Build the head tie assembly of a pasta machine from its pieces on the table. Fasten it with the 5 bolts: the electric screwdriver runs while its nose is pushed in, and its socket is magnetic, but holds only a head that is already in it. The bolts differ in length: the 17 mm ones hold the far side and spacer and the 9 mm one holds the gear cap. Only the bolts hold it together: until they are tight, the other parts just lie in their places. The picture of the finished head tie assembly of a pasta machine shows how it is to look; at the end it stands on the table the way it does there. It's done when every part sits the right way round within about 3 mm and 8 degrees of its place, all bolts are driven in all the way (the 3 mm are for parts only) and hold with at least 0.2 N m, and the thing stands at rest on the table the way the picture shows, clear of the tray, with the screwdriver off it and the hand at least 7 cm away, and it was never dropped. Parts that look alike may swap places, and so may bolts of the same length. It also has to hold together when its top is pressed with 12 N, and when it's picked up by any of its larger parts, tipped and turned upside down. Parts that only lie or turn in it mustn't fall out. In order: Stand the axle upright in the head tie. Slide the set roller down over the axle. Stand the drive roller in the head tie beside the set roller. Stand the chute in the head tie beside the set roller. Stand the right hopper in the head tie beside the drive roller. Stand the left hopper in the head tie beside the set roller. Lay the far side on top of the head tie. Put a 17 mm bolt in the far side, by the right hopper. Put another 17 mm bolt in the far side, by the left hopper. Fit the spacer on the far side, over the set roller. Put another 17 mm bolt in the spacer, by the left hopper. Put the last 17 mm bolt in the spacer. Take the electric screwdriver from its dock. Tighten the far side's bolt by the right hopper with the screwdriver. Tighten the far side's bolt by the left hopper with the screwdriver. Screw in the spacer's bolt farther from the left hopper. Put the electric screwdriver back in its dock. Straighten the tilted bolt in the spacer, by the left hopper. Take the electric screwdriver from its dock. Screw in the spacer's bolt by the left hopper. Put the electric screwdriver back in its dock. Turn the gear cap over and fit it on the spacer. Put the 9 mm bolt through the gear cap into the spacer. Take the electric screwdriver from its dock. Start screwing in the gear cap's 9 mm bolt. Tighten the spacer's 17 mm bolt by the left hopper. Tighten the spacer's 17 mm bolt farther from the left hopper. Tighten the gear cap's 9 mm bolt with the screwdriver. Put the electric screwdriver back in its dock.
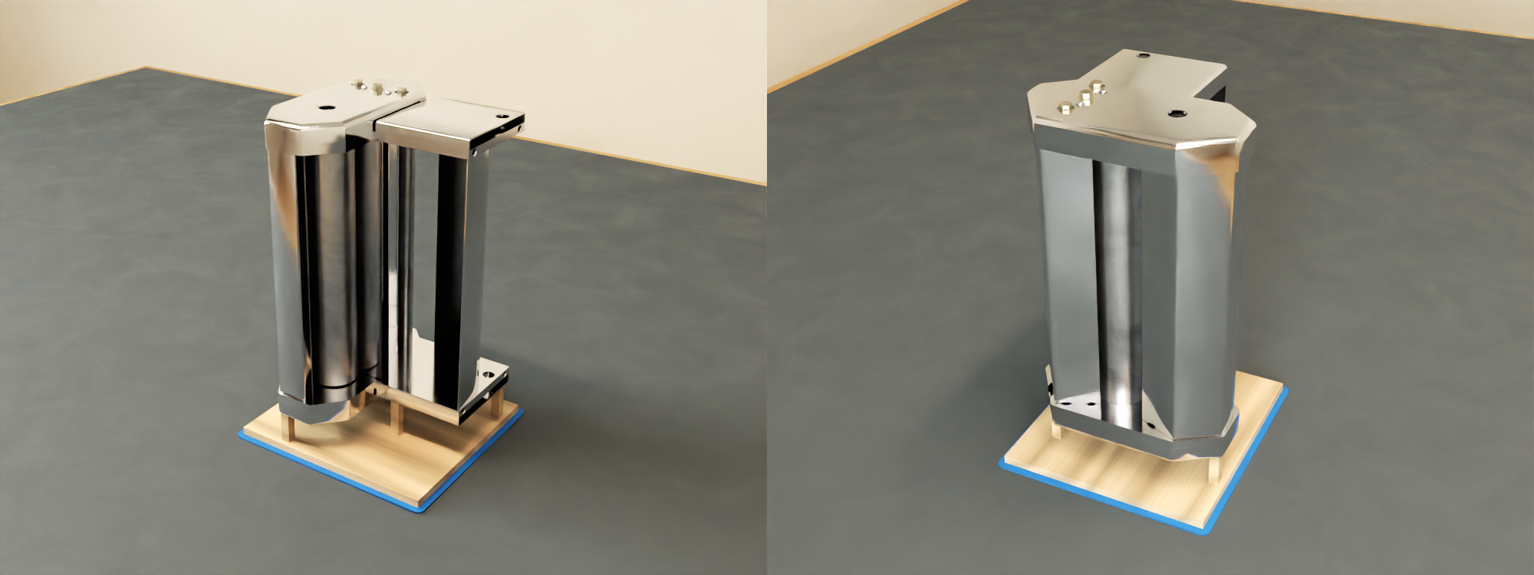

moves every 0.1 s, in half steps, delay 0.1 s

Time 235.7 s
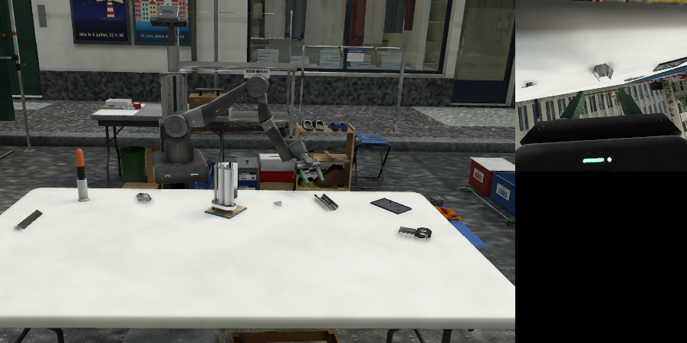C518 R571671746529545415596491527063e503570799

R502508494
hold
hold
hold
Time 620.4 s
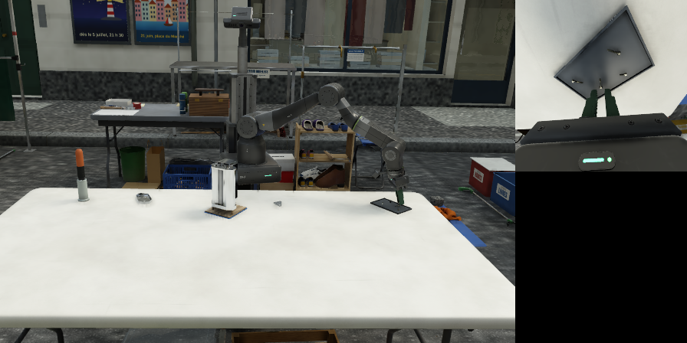C518 R660682719526597501495500600013e584574767

R500508500
R498506500
hold
R496500502
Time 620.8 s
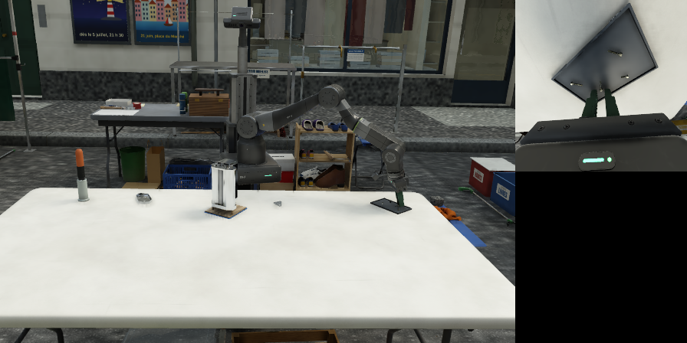C518 R660684719526597501495500600013e585576767

R496502502
R498502502
hold
R498500502
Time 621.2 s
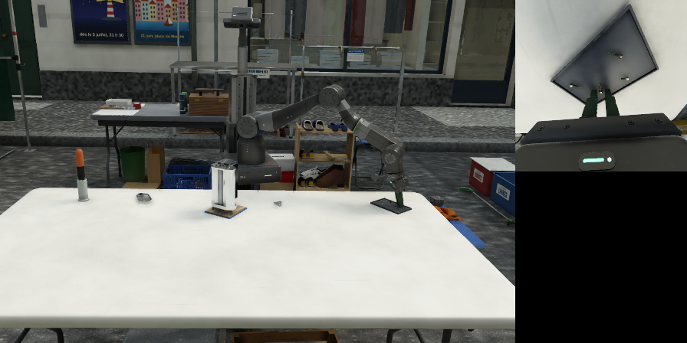C518 R660685719526597501495500600013e585576767

R498502502
hold
R498498500
hold
hold
R498498502
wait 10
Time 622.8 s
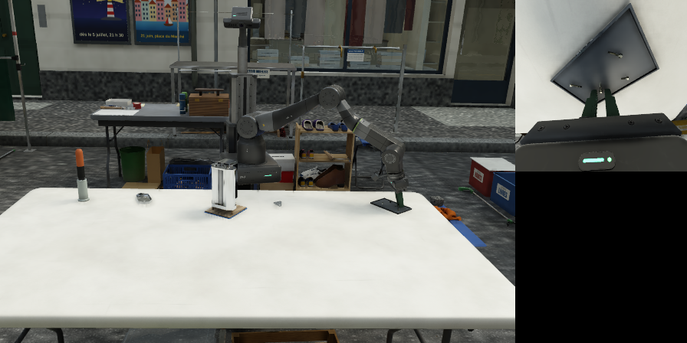C518 R660685719526597501495500600013e585576767

hold
hold
R498498502500498500487
hold
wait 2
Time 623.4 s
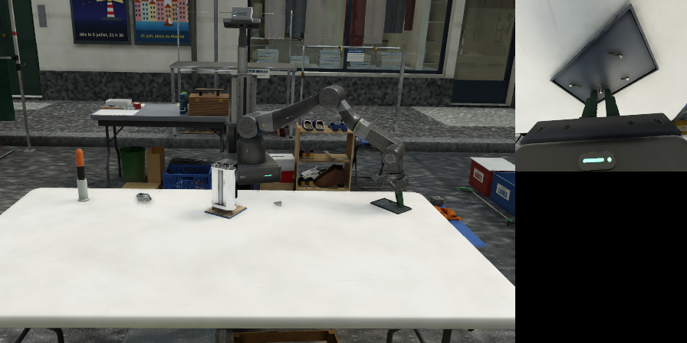C518 R660685719526597502494500600006e585576767

R498498502
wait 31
R498484502
R498464500
R488446501500502496500
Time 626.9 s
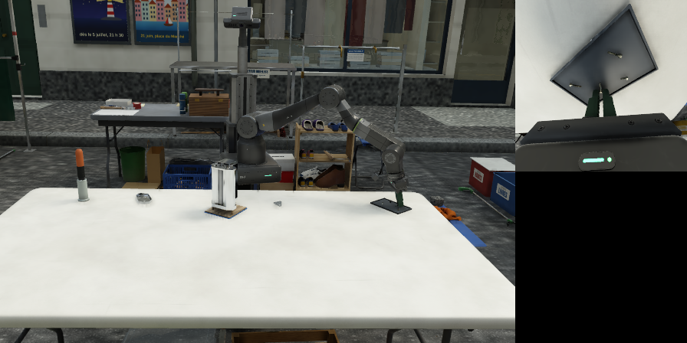C518 R660683719526597502494500600006e584574767

R474440502500504492500
R452440501497506490500
R430442500497508490500
R416446501497508488500
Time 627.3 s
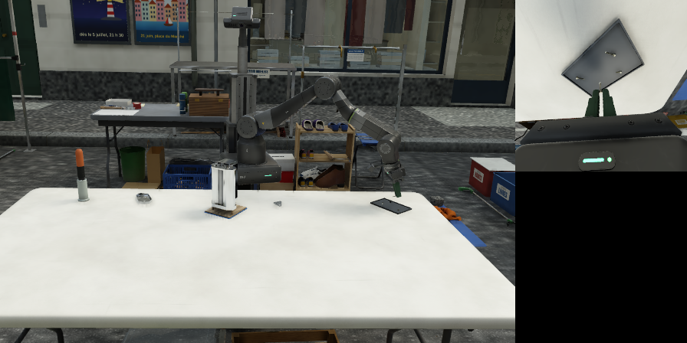C518 R655672719531595500497501600006e578563768

R410450502497508488500
R408454500497508490500
R406456500498506492500
R404458500498506492500
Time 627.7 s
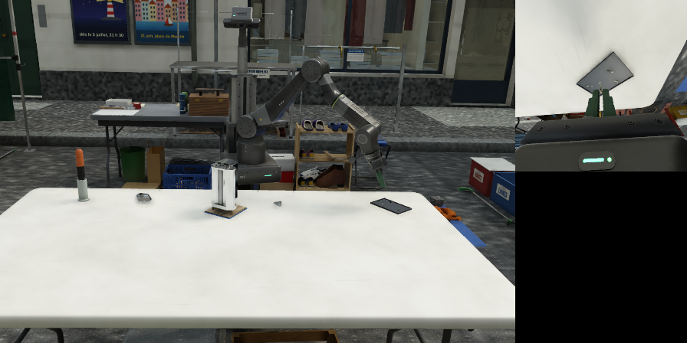C518 R636661719539592496504503600006e563545770

R404460500497506490500
R404464498497506490500
R402466498498506492500
R402466498500506492500
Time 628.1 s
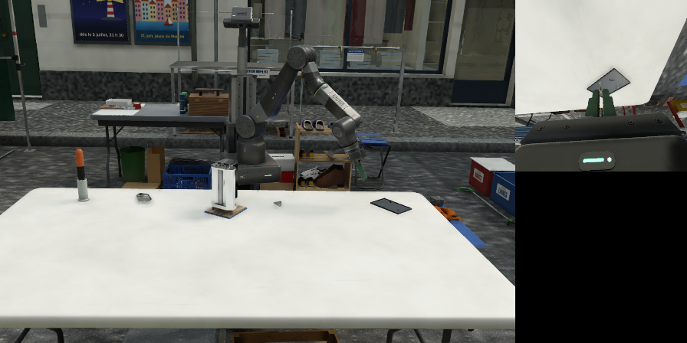C518 R615653719545589492509505600006e548533773

R400464500499506490500
R400466498497506490500
R400468498498506492500
R400468500498506492500
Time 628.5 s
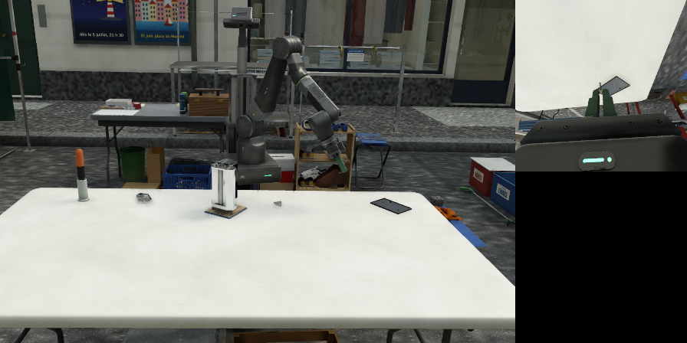C518 R594646718551585488514506599006e532524776

R400468500498506492500
R400470500500506492500
R402472498500506492500
R402474498498506492500
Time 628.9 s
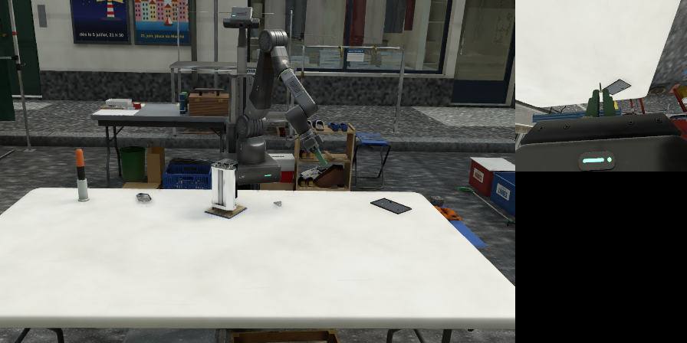C518 R572639718556581484519506598006e517518781

R400476498497506490500
R400476498497506490500
R398478498498506492500
R398480498498506492500
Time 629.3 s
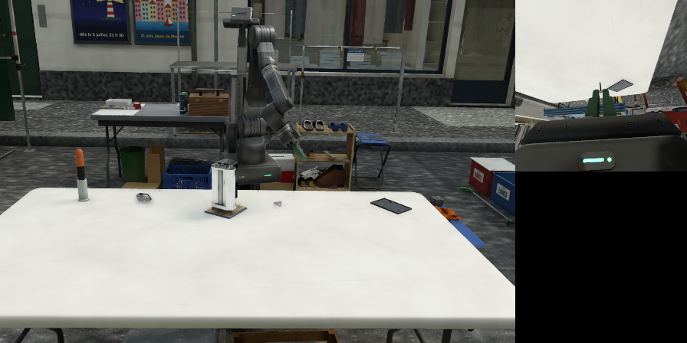C518 R551633717561576480524507597006e505515787

R400480498500506492500
R400480498500506492500
R400480496498506492500
R400482496497506490500
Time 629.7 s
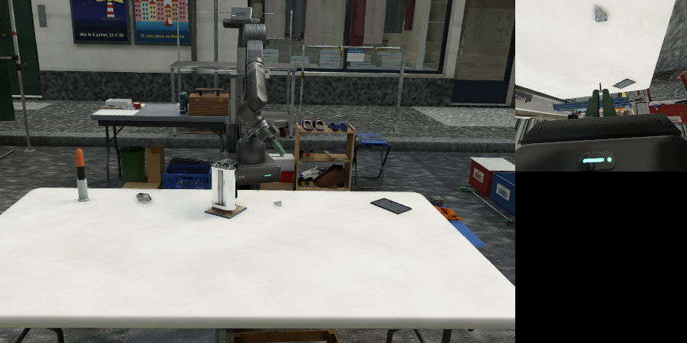C518 R529629717565572476529506596006e497514790

R399486494497506490500
R399486494498506492500
R398486496500506492500
R398488496499506490500
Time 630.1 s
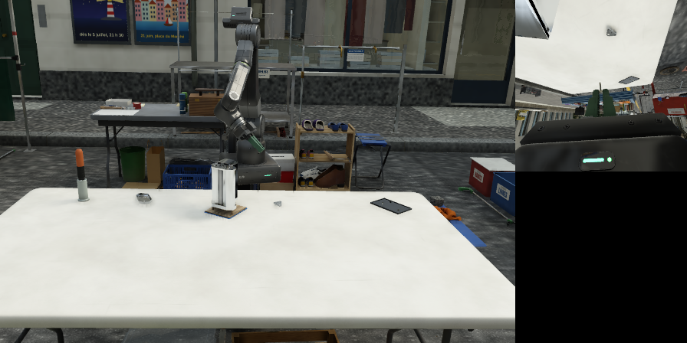C518 R507625716569566471534506594006e490514789

R397488494497506490500
R399490494497506490500
R399492494497508490500
R399494494497508488500
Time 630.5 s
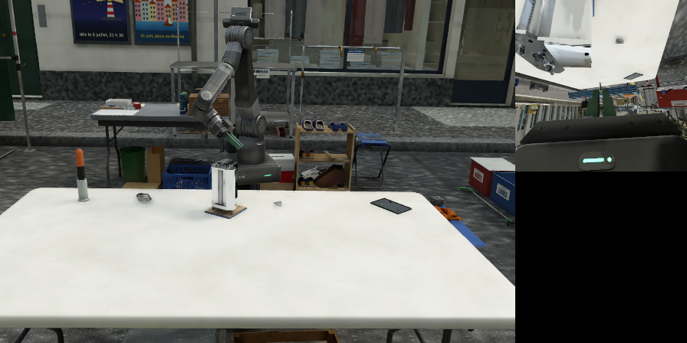C518 R481622715573559466539505592006e477517782

R399496494497508488500
R403500492497508488500
R407502492497508488500
R419506489497508488500
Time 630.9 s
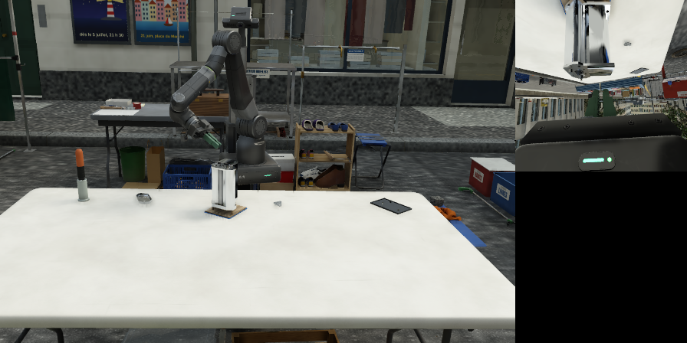C518 R462621713575553461544504590006e467521778

R435512488497510486500
R465518486497508488500
R497522484498506492500
R511516489
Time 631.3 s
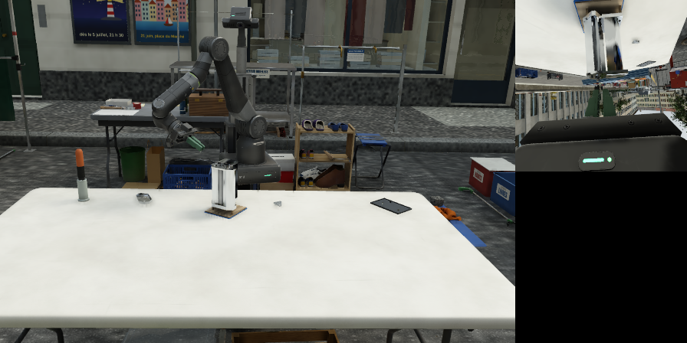C518 R448624710578544455550501587006e454528773

R510508497
hold
hold
hold
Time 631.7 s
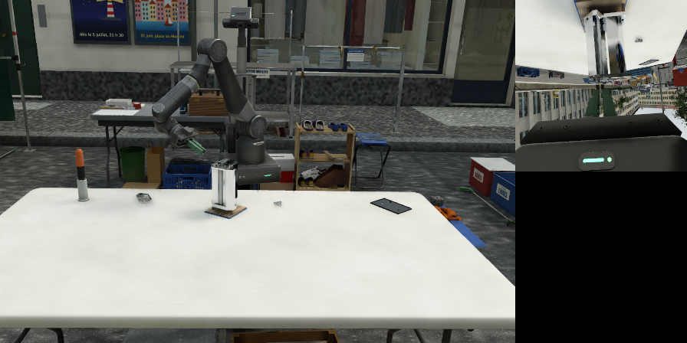C518 R449627709578543454551500586006e453529771

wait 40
R502498500
R512498495496500496500
R525496488493500488500
R533496484489500481500
R533494486484500475500
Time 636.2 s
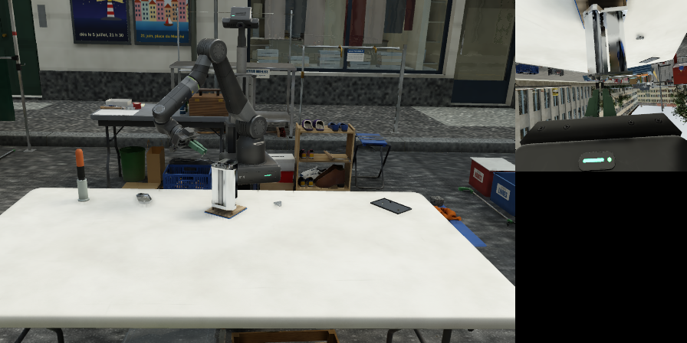C518 R451626708579539453551501586006e453530770

R527494488480500469500
R523492491480500467500
R519494491480500469500
R518496493480500469500
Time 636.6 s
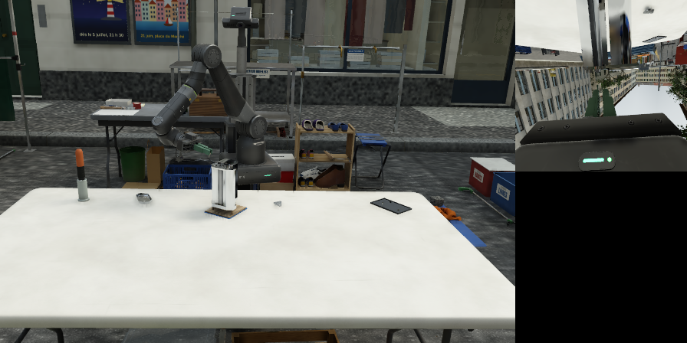C518 R457625704585515449551501586006e447536765

R518504493482500473500
R518512493487502477500
R514518495491500487500
R508522498496500494500
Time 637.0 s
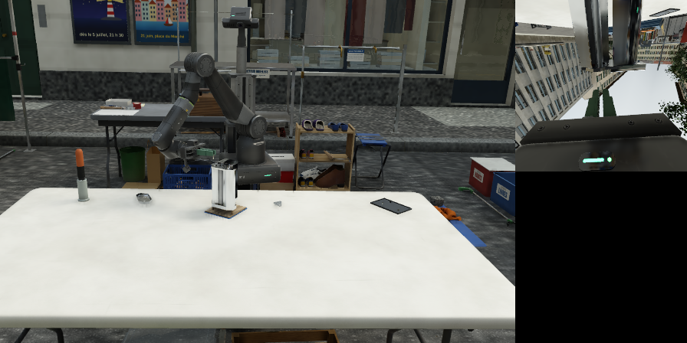C518 R461626702585491448552502585006e440545758

R504516500
R504506502
hold
hold
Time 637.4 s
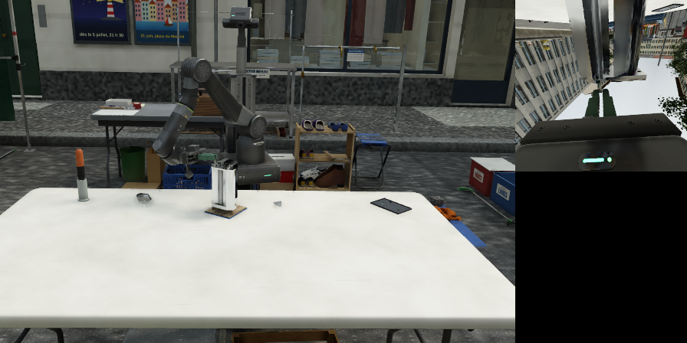C518 R462629702585488448552502585006e438548755

hold
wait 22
R500500502
R500502502500498502500
R502504502
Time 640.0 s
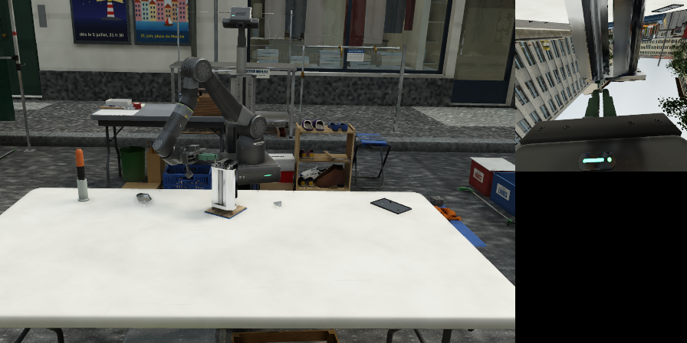C518 R462630702585488449552502585006e438548755

R504504502
R502504502
hold
R500502502
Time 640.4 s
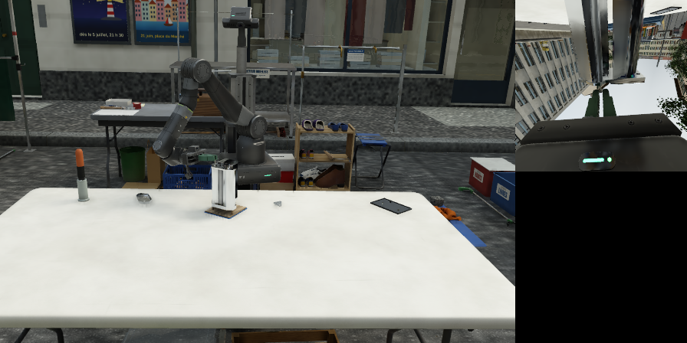C518 R462631702585488449551502586006e438549754

R502498502
hold
hold
hold
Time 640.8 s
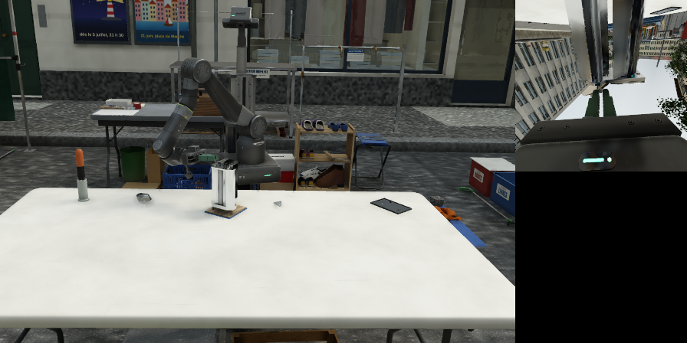C518 R462630702585488449551502586006e438549754

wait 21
R500500502
R500500502500502500500
R502500502
R502502502
hold
R502500504
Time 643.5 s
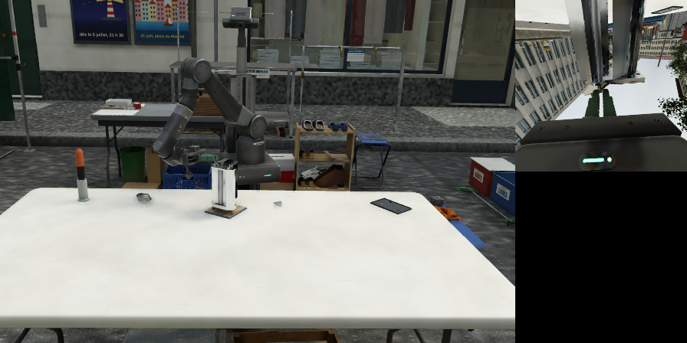C518 R462631702585488448552502585006e438549754

hold
hold
R500502502
R498500502
R498500500
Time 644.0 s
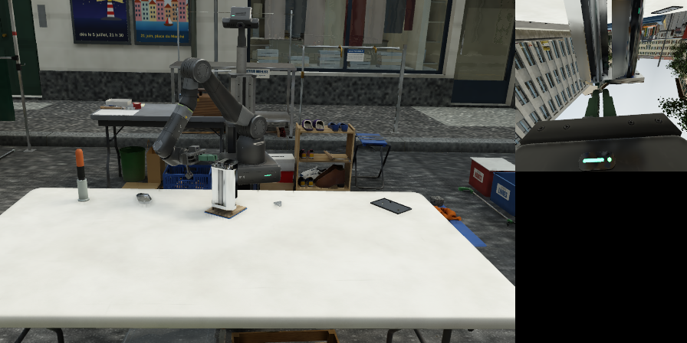C518 R462631702585488448552502585006e438549754

R500500498
hold
R504502500
hold
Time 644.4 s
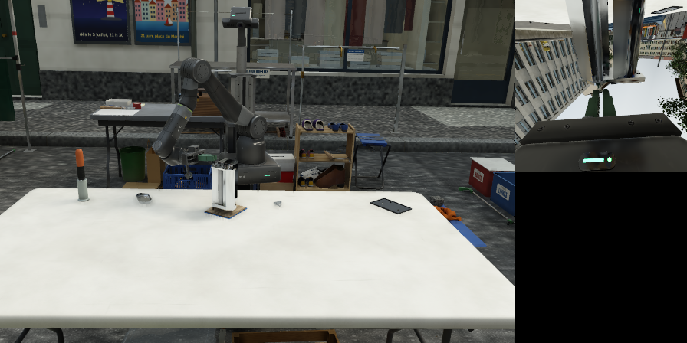C518 R461631702585488448552502585006e438549754

R504500502
hold
hold
R502500502
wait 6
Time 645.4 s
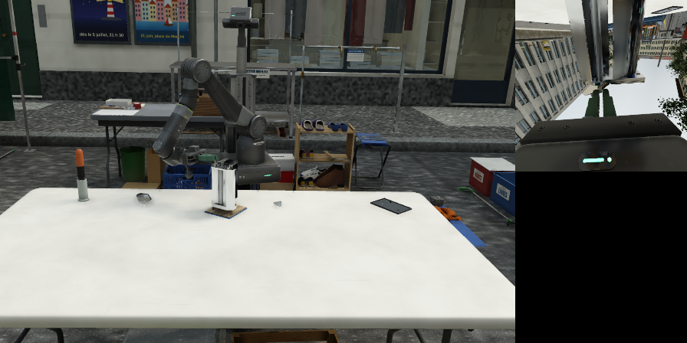C518 R462631702585488448552502585006e438549754

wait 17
R504500500
R506500502
hold
R502500504500498500500
R500500504
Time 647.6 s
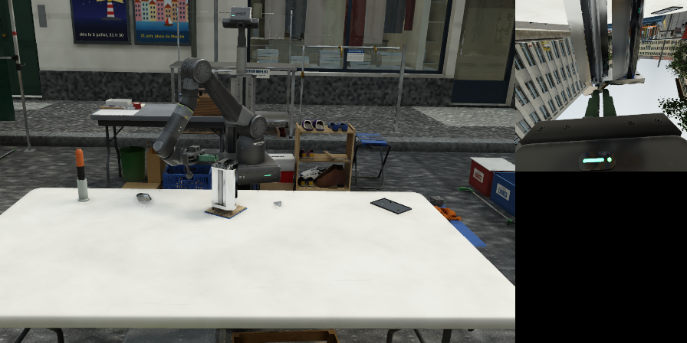C518 R462631702585488448552502585006e438549754

R500500504
R498500504
hold
R498502502
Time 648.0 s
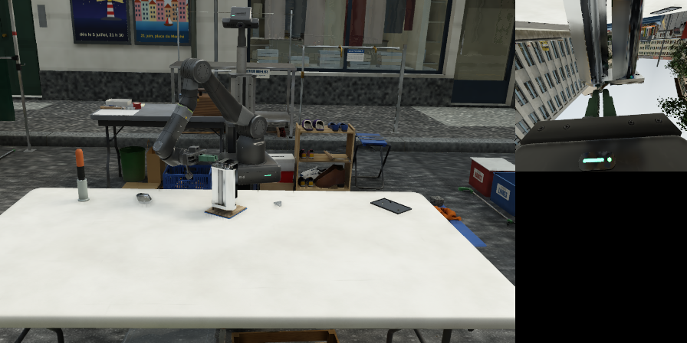C518 R462631702585488449551502586006e438549754

R498502500
hold
R500500500
R502500500
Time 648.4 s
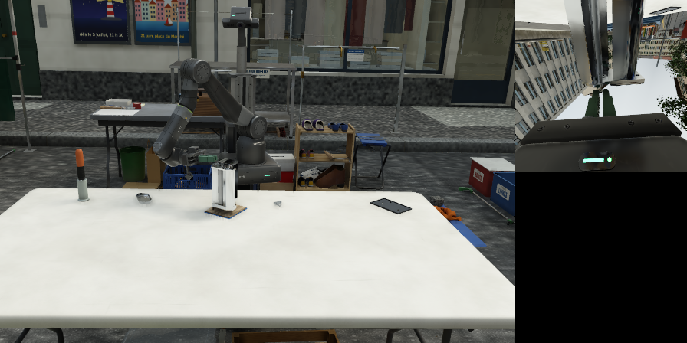C518 R462631702585488449551502586006e437550754

R504500502
R504500504
R504500506
R502500506
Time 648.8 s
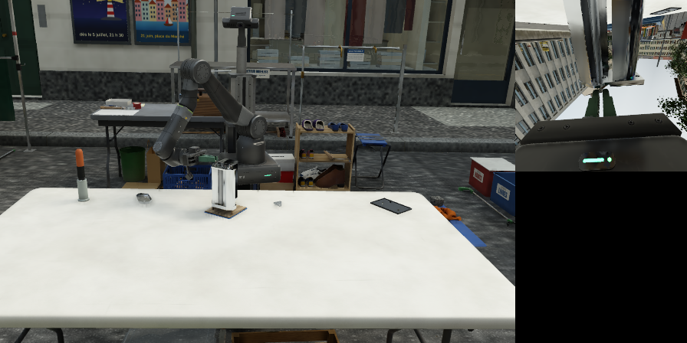C518 R462632702585488449551502586006e437550754

R498500504
R498500504
R496502504
R496502502
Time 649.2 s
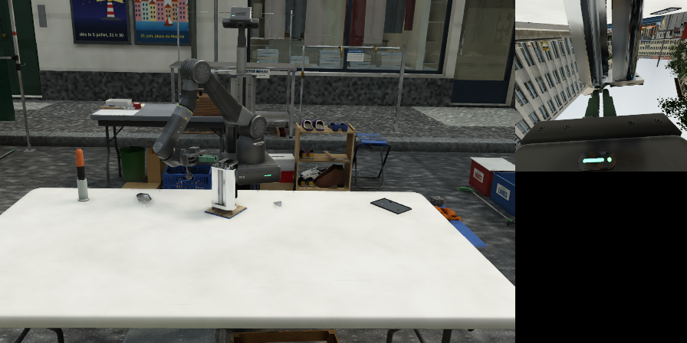C518 R462632702585488449552502586006e437550754

R498500502
R502500502
hold
hold
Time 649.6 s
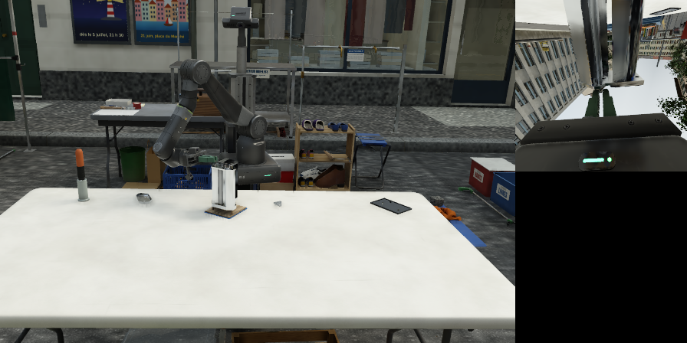C518 R462632702585488449551502586006e437550754

hold
hold
hold
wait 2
R500500500
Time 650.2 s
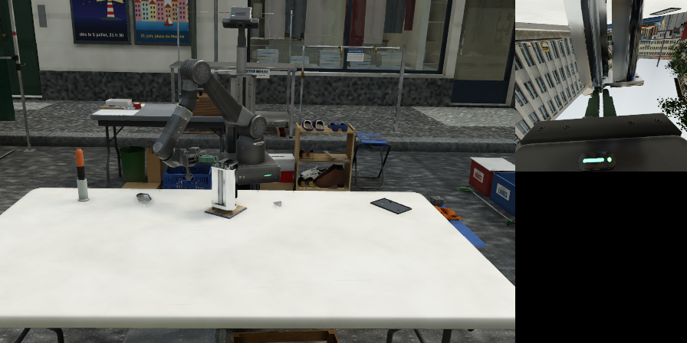C518 R462632702585488449551502586006e437550754

R500502500
R500504500
R500504500
R500504500
